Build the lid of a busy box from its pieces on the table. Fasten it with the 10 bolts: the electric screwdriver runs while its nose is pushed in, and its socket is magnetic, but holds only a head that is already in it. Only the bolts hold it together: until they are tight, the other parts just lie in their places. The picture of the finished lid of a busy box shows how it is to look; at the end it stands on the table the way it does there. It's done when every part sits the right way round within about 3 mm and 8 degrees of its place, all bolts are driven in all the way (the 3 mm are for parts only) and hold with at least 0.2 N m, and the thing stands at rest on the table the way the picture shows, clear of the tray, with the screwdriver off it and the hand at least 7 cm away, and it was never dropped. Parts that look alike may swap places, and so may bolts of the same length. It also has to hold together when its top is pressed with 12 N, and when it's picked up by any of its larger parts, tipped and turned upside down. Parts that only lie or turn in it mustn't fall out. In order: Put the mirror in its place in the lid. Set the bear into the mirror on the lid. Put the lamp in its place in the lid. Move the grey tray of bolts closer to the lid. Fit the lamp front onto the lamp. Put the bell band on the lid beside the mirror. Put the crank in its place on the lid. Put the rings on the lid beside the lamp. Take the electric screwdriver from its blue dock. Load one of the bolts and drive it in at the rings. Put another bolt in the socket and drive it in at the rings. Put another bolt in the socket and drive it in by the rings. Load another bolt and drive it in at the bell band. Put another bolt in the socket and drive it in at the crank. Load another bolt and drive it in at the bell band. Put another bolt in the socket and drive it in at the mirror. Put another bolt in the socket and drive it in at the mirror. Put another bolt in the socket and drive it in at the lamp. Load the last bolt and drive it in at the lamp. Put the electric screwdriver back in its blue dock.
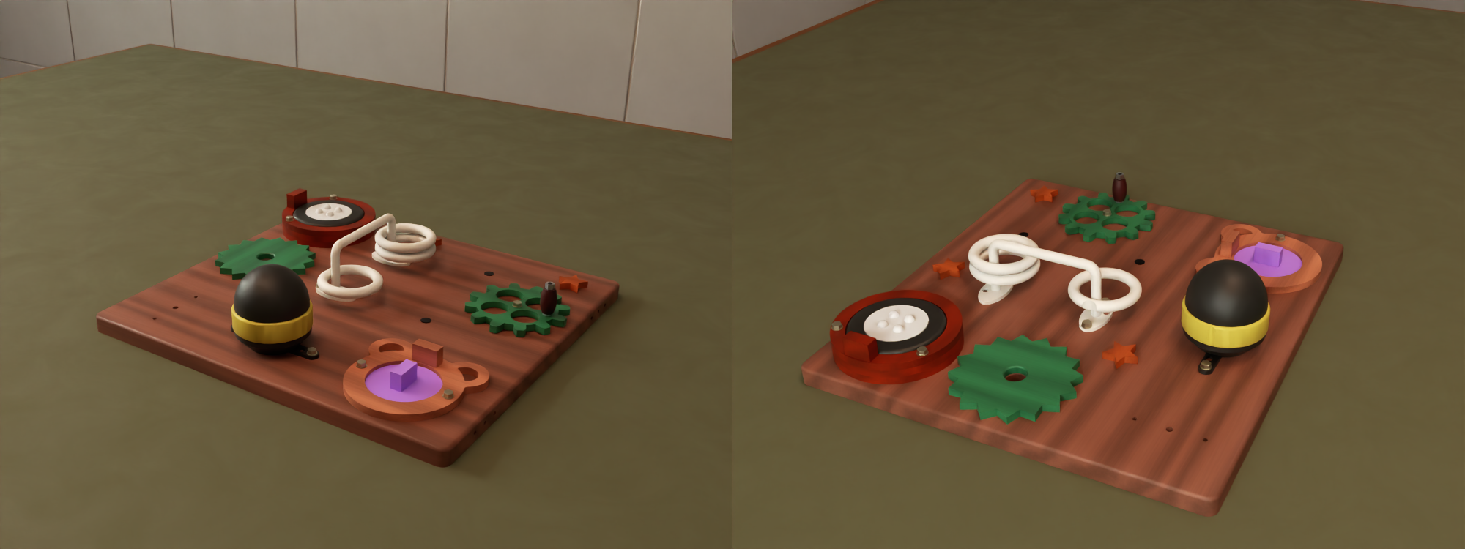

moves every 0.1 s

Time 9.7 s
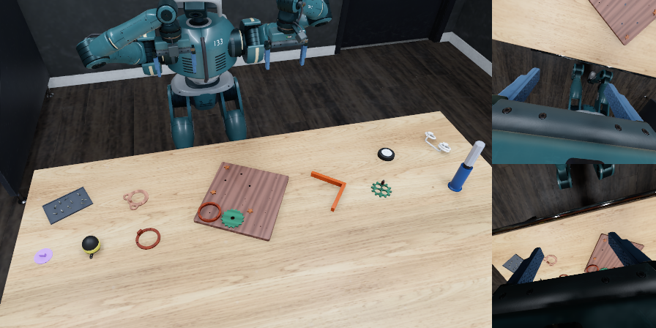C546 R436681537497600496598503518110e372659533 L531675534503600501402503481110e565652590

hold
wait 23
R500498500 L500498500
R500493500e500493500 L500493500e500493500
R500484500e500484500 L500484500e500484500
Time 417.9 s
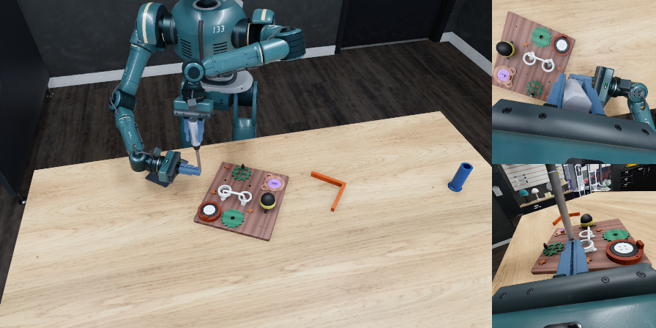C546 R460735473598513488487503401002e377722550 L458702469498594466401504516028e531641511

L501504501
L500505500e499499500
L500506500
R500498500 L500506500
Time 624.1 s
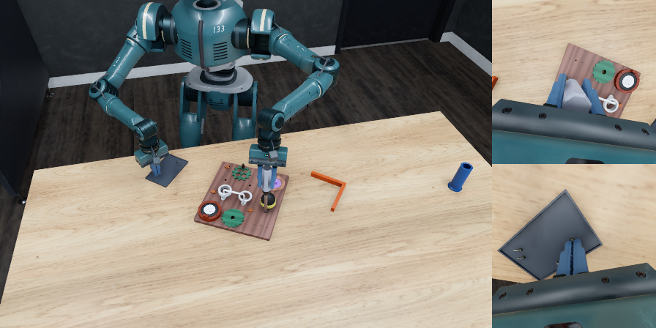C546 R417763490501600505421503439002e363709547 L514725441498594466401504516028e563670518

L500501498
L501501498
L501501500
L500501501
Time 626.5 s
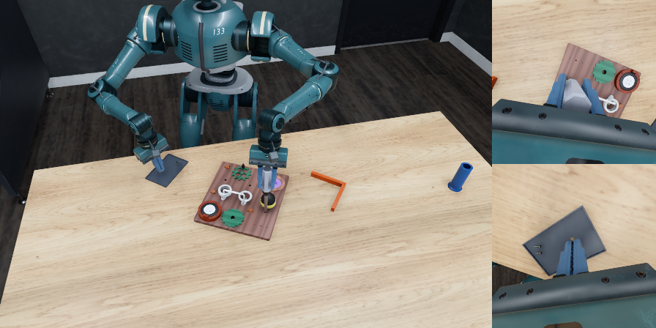C546 R424754487519598502429515431002e362710547 L514726441498594466401503516028e563674518

R529491487492488475500 L500505500
R530492487491488474500
R530492488490488474500
R529491488488489474500
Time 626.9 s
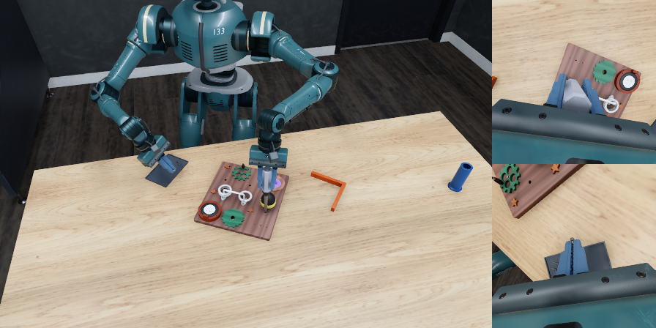C546 R437748483555584497452528417002e363715551 L514726441498594466401503516028e563674518

R530491487487490474500
R529490487486491475500
R528489488485492475500
R527488488484494475500 L500505500
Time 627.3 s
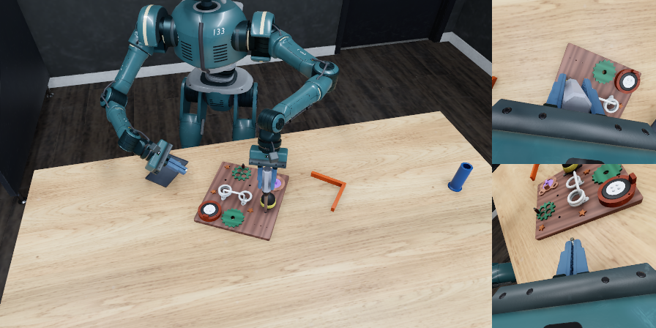C546 R449742479583555492475524406002e369723553 L514726441498594466401504516028e563674518

R527488487484495475500
R524489488485496478500
R520491490486497481500
R515494493489499486500
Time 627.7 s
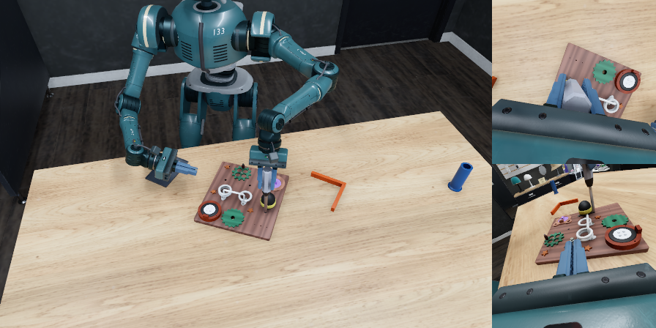C546 R458736474597522489487508401002e382730554 L514726441498594466401504516028e563674518

R510497496494500491500
R505498498497500496500 L500505500
hold
hold
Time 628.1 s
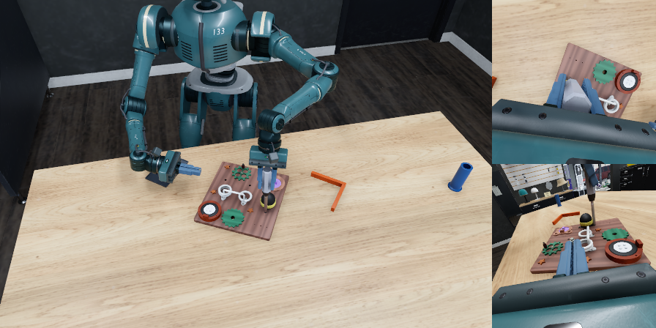C546 R460735474598513487487503401002e386731554 L514727441498594466401504516028e563674518

hold
hold
hold
L500505499
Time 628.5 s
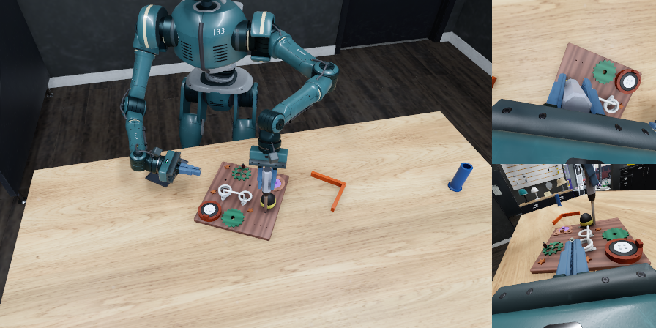C546 R460735474598513488487503401002e386731554 L514727441498594466401504516028e563674518

hold
L500505500
hold
hold
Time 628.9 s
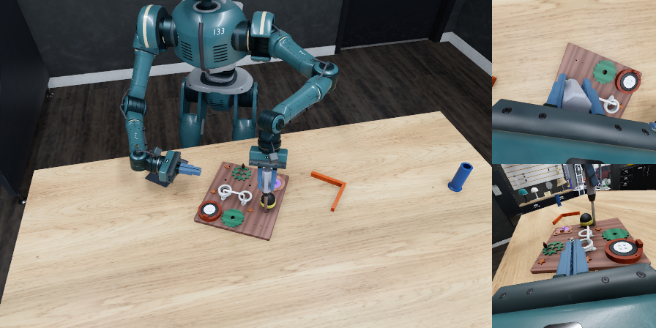C546 R460735474598513488487503401002e386731553 L514727441498594466401504516028e563674518

hold
hold
hold
hold
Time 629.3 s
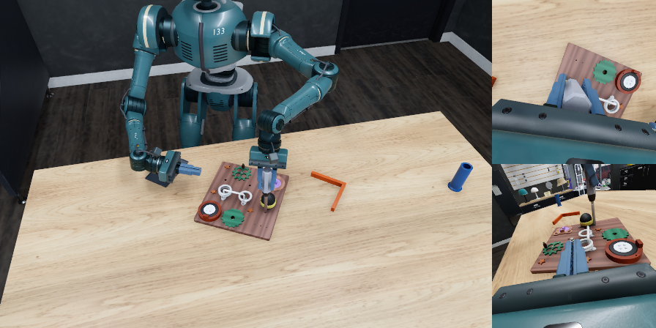C546 R460735474598513488487503401002e386731553 L514727441498594466401504516028e563674518

hold
hold
hold
hold
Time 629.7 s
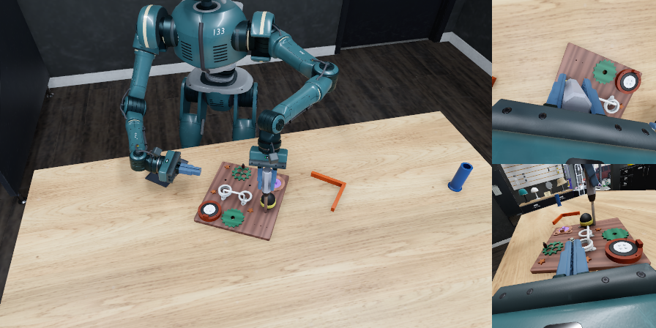C546 R460735474598513488487503401002e386731554 L514727441498594466401504516028e563675518

hold
hold
hold
hold
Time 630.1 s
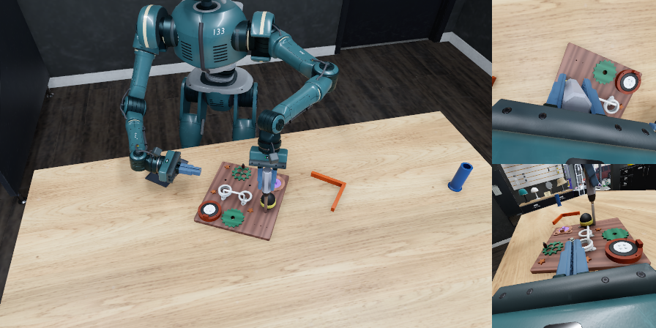C546 R460735474598513488487503401002e386731554 L514727441498594466401503516028e563675518

hold
hold
hold
hold
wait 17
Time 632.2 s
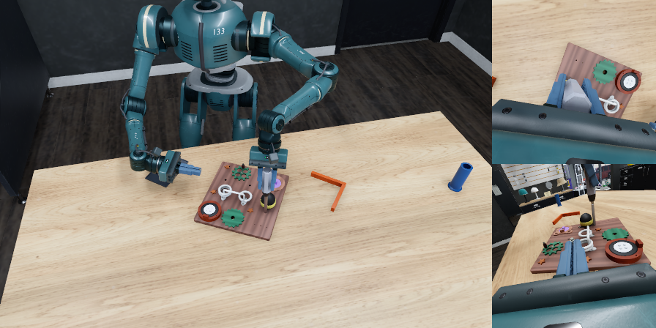C546 R460735474598513488487503401002e386731554 L514727441498594466401504516028e563675518

hold
hold
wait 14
L500502499
L501485499
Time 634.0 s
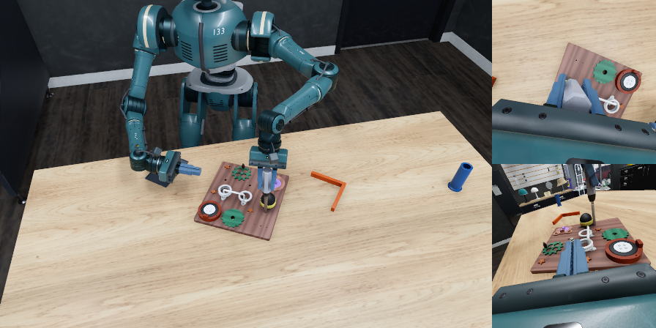C546 R460735474598513488487503401002e386731554 L514727441498594466401503516028e563674518

L501463499
R500500500 L494451502
L483456508
L472469513
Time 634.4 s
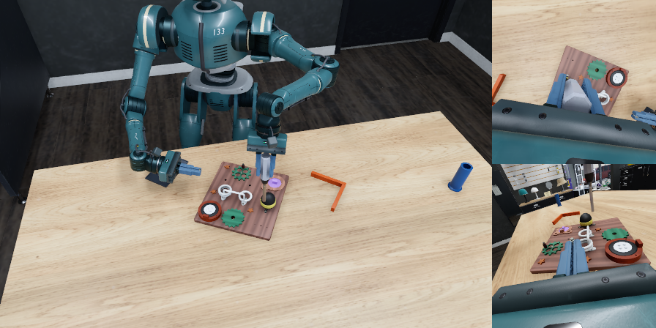C546 R460735473598513488487503401002e386731553 L511711442498594466401503516028e561668517

L464478517
L459482521
L456484523
L455487523
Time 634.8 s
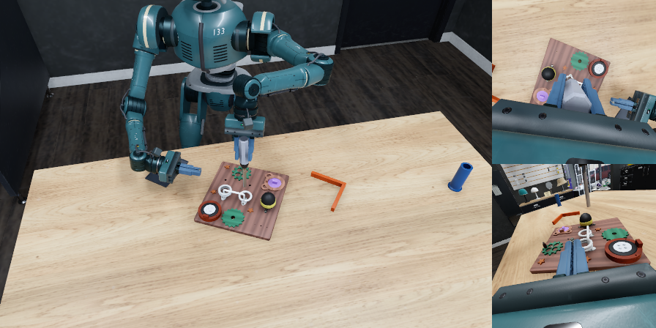C546 R460735473598513488487503401002e386731553 L494703451498594466401504516028e555664514

L453488524
L454488523
L454487522
L455488521
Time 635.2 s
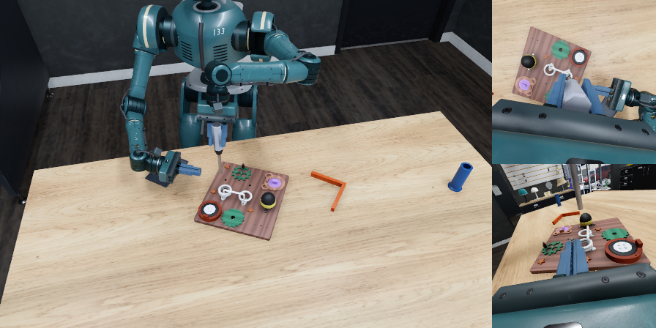C546 R460735473598514488487503401002e386731553 L474698461498594466401504516028e543661509

L457490520
L466497517
L476504512
L486510506
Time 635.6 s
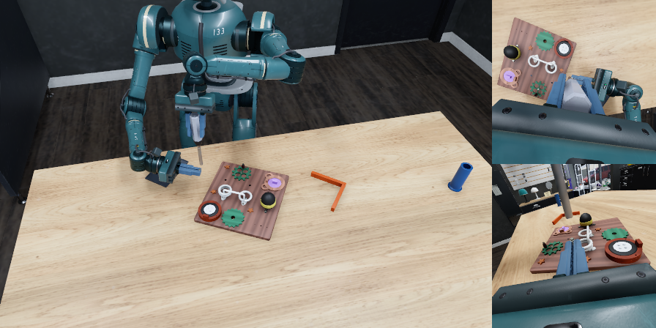C546 R460735473598513488487503401002e386731553 L459696468498594466401504516028e532658506

L493514502
L499513500
L501511501
L501508501
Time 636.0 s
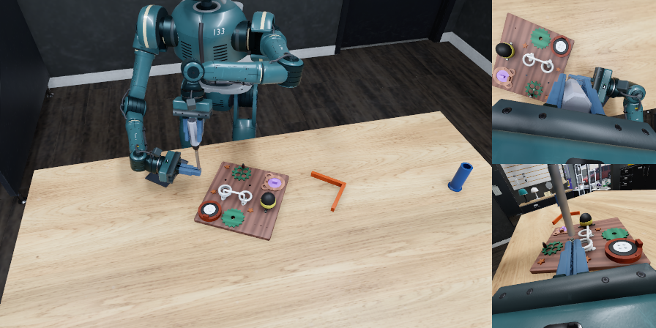C546 R460735473598513488487503401002e386731553 L458702469498594466401503516028e531661506

L501507500
L501506500
L501506500
L501506500
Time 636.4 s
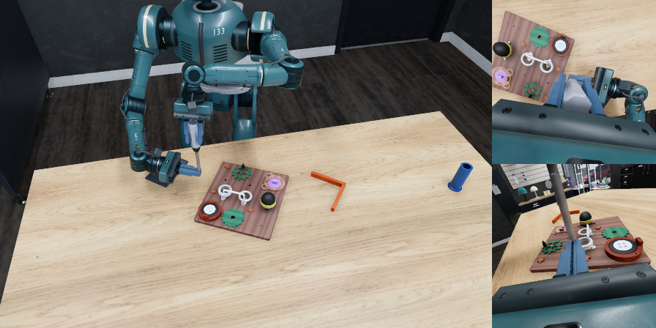C546 R460736473598514488487503401002e386731554 L458704469497594466401503516028e532662506

L501505500
L501505500
R500496500499499498500 L500504500
L500502500
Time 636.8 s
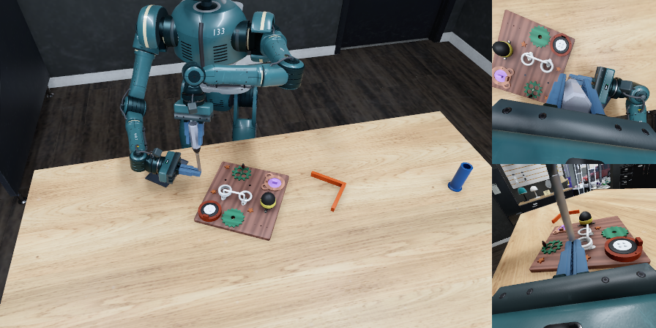C546 R460736473598515488487503401002e386731553 L458705469498594467401503516028e532662506

L500499500
hold
L499500500
hold
